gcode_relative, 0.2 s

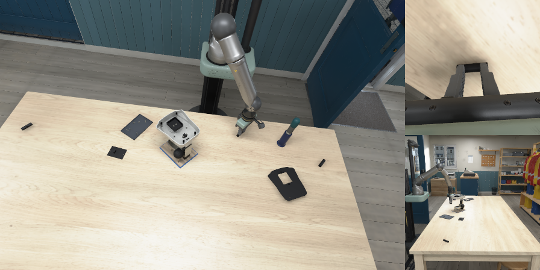R 464 156 791, 0 0 -100, 76 -65 0, 24. Base. Camera 1214 -102 1788, -57 4 -82, -7 99 9

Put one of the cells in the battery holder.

G91 G1 X-0.4 Y-0.7 Z-3.9
